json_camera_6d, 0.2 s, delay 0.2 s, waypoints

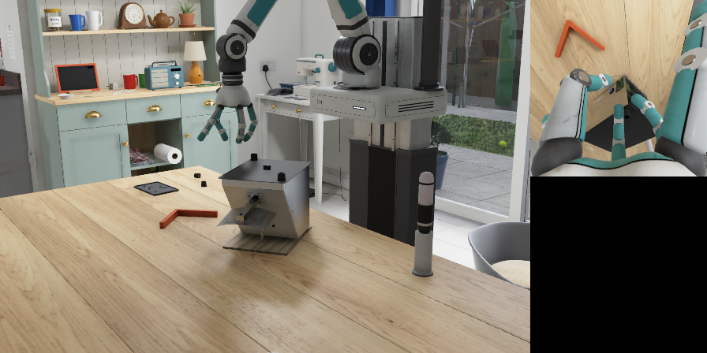R -88 -113 1803, 2 97 24, 88 10 -47, 44, tips 0 -30 147, 113 -37 129, 18 24 147, -17 24 146, -113 -37 129. Base. Camera 571, -2 -97 -24
{"arm": {"position": [-0.088, -0.113, 1.803], "rotation": [0.482, -0.220, 0.848, 0.876, 0.100, -0.472], "gripper": 0.044, "thumb": [0.000, -0.030, 0.147], "index": [0.113, -0.037, 0.129], "middle": [0.018, 0.024, 0.147], "ring": [-0.017, 0.024, 0.146], "little": [-0.113, -0.037, 0.129]}, "base": [0.000, 0.000, 0.000]}

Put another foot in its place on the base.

{"arm": {"position": [-0.137, -0.102, 1.930], "rotation": [0.782, -0.175, 0.598, 0.622, 0.184, -0.761], "gripper": 0.044, "thumb": [0.000, -0.030, 0.147], "index": [0.113, -0.037, 0.129], "middle": [0.017, 0.025, 0.147], "ring": [-0.017, 0.024, 0.147], "little": [-0.112, -0.037, 0.129]}, "base": [0.000, 0.000, 0.000]}
